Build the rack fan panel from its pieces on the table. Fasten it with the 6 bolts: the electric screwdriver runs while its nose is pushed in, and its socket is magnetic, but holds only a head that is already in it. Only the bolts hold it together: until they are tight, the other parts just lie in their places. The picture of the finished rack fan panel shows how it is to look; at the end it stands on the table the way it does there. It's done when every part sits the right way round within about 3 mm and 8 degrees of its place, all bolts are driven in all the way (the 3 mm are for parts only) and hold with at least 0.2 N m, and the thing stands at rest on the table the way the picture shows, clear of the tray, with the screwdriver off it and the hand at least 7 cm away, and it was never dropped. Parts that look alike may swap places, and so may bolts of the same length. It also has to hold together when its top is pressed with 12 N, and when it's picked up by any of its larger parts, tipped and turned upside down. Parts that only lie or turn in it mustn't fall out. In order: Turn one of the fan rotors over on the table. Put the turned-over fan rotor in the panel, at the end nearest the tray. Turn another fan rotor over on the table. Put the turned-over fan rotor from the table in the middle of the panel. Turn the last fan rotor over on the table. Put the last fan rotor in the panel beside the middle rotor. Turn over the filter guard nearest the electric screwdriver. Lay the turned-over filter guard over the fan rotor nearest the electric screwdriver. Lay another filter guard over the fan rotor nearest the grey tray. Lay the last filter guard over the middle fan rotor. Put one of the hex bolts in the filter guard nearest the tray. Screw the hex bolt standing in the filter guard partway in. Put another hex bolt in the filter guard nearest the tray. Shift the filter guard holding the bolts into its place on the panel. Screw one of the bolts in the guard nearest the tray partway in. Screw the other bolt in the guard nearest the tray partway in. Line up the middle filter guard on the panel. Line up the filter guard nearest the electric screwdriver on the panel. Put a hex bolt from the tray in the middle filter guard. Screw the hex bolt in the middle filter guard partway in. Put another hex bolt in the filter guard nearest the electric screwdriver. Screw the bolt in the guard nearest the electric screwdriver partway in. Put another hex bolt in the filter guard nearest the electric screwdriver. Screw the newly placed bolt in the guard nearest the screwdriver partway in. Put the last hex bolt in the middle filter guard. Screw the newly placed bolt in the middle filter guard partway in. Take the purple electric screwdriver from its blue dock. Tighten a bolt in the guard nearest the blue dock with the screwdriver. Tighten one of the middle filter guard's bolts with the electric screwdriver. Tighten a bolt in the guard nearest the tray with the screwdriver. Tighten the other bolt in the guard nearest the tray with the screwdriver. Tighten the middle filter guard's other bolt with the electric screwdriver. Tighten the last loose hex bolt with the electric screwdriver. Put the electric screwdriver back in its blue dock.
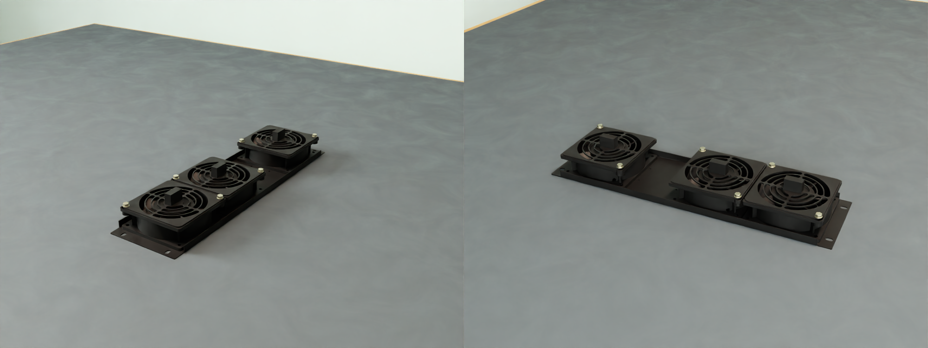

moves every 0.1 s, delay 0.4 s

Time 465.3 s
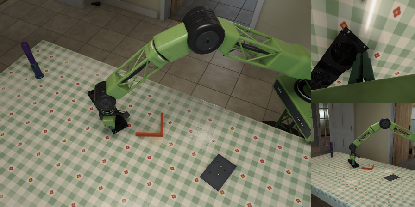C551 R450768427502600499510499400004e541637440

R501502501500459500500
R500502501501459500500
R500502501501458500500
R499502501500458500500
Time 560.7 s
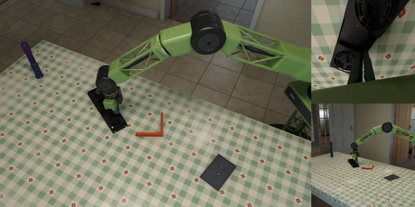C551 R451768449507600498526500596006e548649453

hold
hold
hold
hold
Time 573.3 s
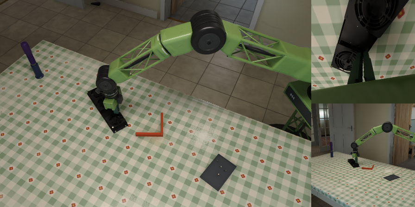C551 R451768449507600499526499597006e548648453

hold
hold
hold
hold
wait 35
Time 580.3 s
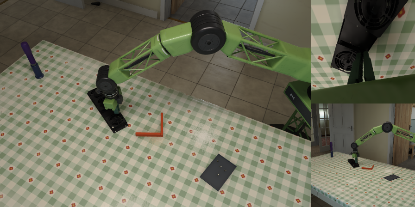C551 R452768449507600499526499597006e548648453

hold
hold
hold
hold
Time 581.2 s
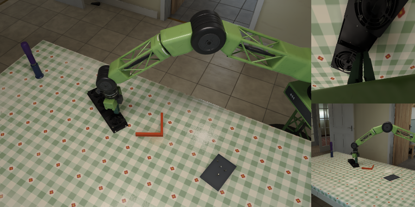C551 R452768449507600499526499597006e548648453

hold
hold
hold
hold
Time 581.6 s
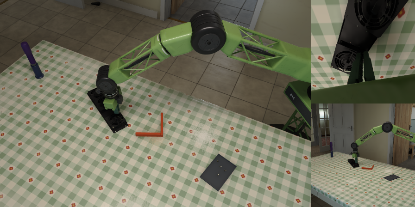C551 R452768449507600499526499597006e548648453

hold
hold
hold
hold
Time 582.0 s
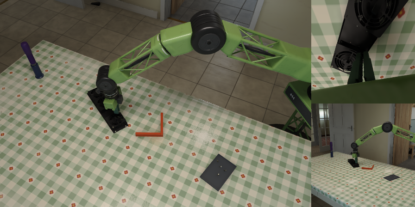C551 R452768449507600499526499597006e548648453

hold
hold
hold
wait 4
R499500500499500500514
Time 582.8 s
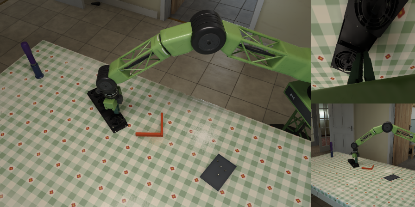C551 R452768449507600499526499597006e548648453

R499500500500500500504
hold
hold
hold
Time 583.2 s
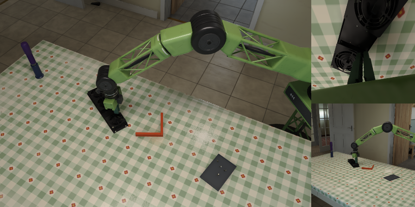C551 R452768449507600499526499597006e548648453

hold
hold
hold
R500502500500500500504
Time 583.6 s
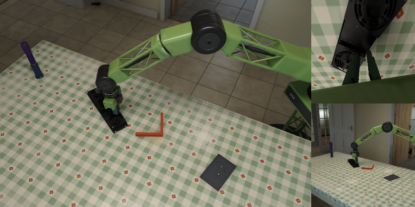C551 R451768450507600499526499597020e548648453

R500501500
hold
hold
R500501500500500500506
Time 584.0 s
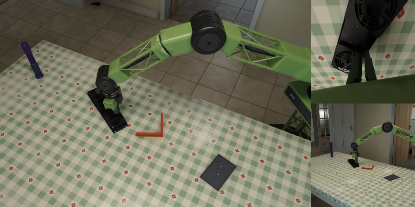C551 R451768449507600499526499597010e548648453

hold
R500501499
hold
R500501499
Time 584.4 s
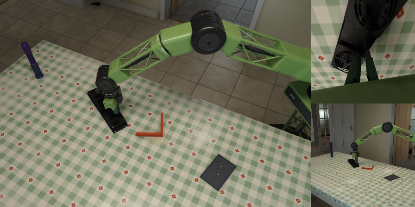C551 R451768450507600499526499597016e548648453

hold
hold
hold
hold
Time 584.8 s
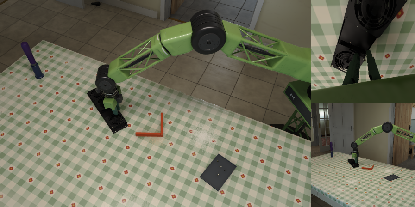C551 R451768450507600499526499597019e548648453

hold
hold
hold
hold
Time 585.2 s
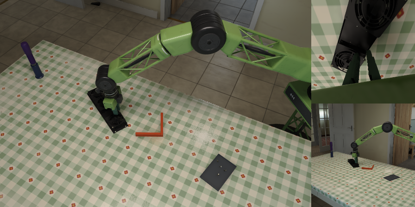C551 R451768449507600499526499597019e548648453

hold
hold
hold
hold
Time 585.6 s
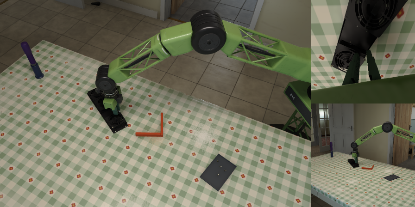C551 R451767449507600499526499597019e548648453

hold
hold
hold
hold
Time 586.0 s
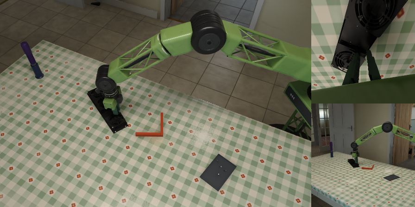C551 R451767449507600499526499597019e548648453

hold
hold
hold
hold
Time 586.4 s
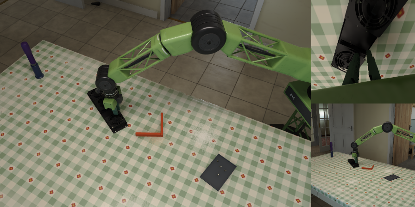C551 R451767449507600498526500597020e548648453

hold
hold
hold
hold
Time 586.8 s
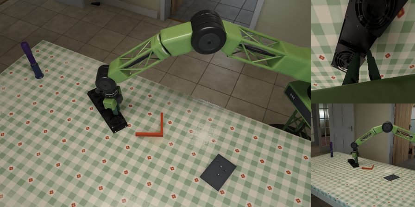C551 R451767449507600498526500597020e548648453

hold
hold
hold
hold
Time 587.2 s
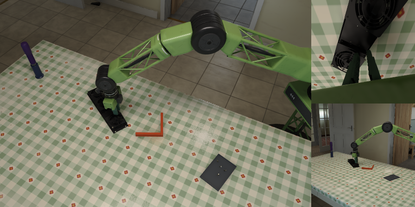C551 R451767449508600498526500597020e548648453

hold
hold
hold
hold
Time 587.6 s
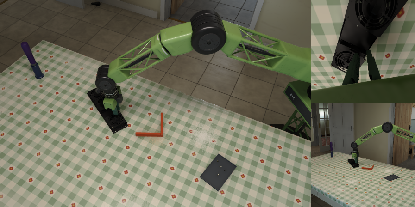C551 R451767449508600498526500597020e548648453

hold
hold
hold
hold
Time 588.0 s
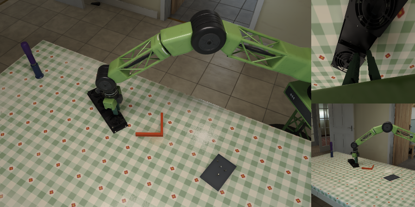C551 R451768449508600498526500597020e548648453

hold
hold
hold
hold
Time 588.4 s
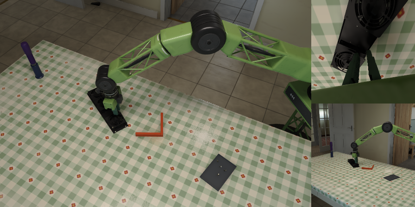C551 R451768449507600499526499597020e548648453

hold
hold
hold
hold
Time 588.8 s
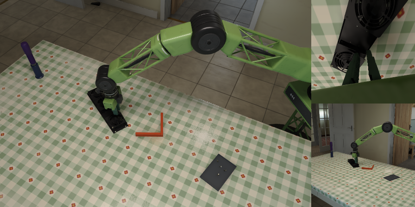C551 R451768449507600499526499597020e548648453

hold
hold
hold
hold
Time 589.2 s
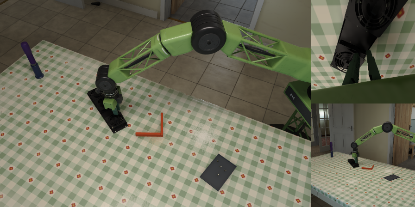C551 R451768449507600499526499597020e548648453

hold
hold
hold
hold
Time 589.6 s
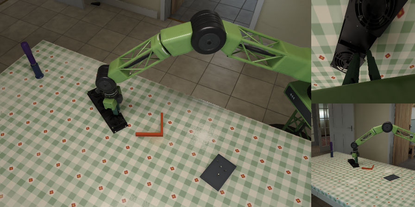C551 R451767449507600498526500597020e548648453

hold
hold
hold
hold
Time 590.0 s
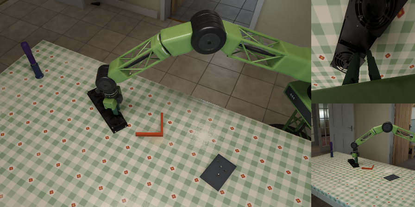C551 R451767449508600498526500597020e548648453

hold
hold
hold
hold
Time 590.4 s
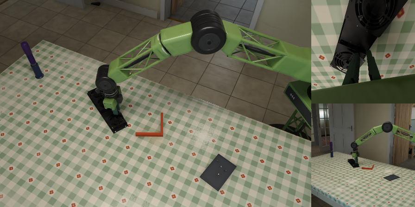C551 R451767449508600498526500597020e548648453

hold
R500501500500500500504
hold
R500501500500500500507
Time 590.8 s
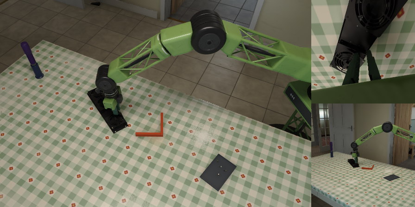C551 R451767449508600498526500597020e548648453

R500501500
R500501500
R500500500
hold
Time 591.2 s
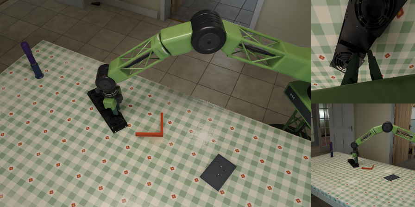C551 R451767450508600498526500597025e548648453

R500499500
hold
hold
R499499500
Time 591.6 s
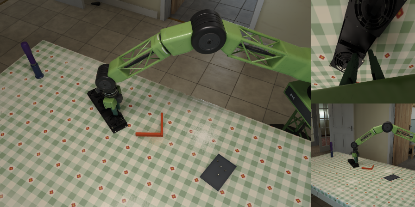C551 R451767449508600498526500597028e548648453

hold
R500499500
R500499500
R500498500
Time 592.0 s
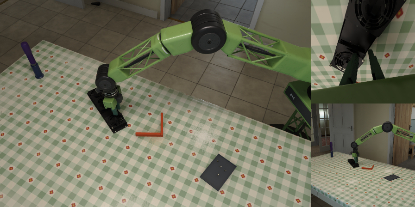C551 R451767449508600498526500597028e548648453

R500498500
R501498499
R500498499
R500498500
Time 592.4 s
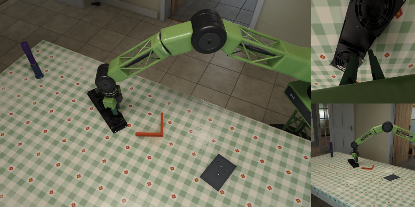C551 R451766449508600498526500597028e548648453

R500498500
hold
R500499500
R500499500
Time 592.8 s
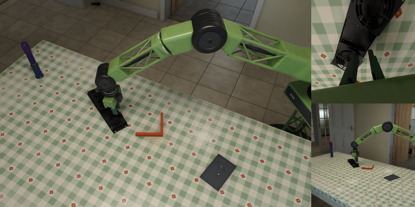C551 R451765449508600498526500597028e548647453

hold
hold
hold
hold
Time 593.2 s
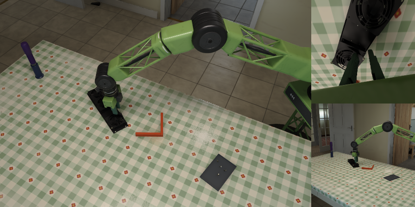C551 R451765449508600498526500597028e549647453

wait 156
R500496501500501500500
R501489501500502500500
R502487500501508501500
R503491499501517502500
R504495499501525502500
R506495499502530502500
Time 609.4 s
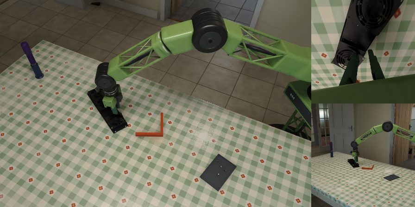C551 R451764449508600498527500596028e549646453

R505496498502531503500
R505498498502532503500
R504498499502532502500
R503498499502532501500
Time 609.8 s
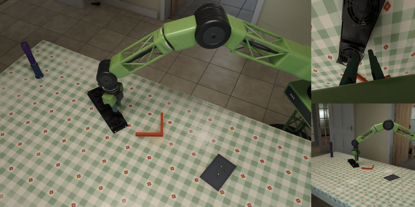C551 R453760449505600498548499588028e551641453

R502500500501532501500
R501500500500532500500
R501500500500532500500
R500500500500532500500
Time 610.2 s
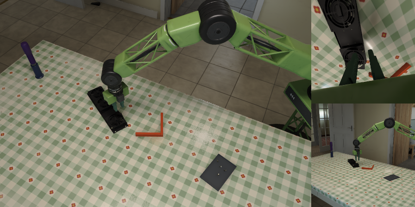C551 R455758449501600500583499556028e554636452

R500500500500529500500
R500500501500524500500
R501500500500518500500
R500500500500512500500
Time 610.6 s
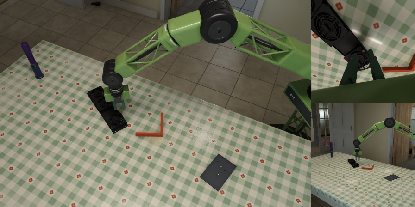C551 R456758450501600501599499511028e554635452

R500500500500507500500
hold
hold
hold
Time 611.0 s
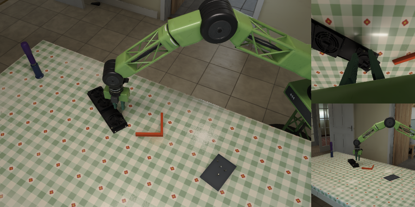C551 R456758450501600501597499477028e554635452

hold
hold
hold
hold
hold
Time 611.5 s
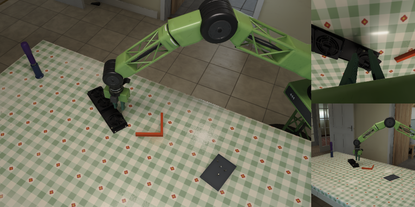C551 R456758450501600501595499469028e554635452

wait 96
R499500499500501499504
R498501497502507497500
R497501493504514494500
R496501487507522489500
R494500484509528487500
R494501483510531486500
R495500484509530486500
R494501486508527487500
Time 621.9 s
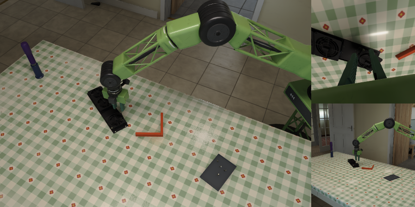C551 R456758449506600503591496459032e553638450

R495502488507523489500
R497501492505516492500
R499500496503510495500
R500499499
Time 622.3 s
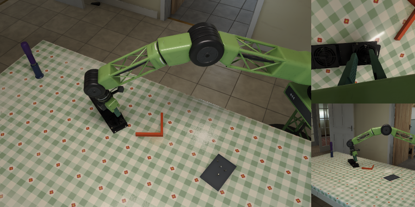C551 R453758442529595508564488424032e544658443

hold
hold
hold
hold
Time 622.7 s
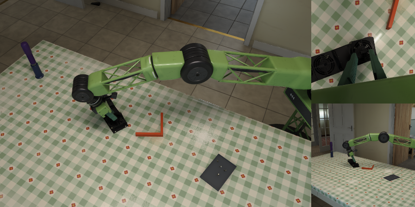C551 R452758438542591507541488410032e539678442

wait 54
R501504500
R504510500501501500500
R505512501
R505510501501500501500
R504508501
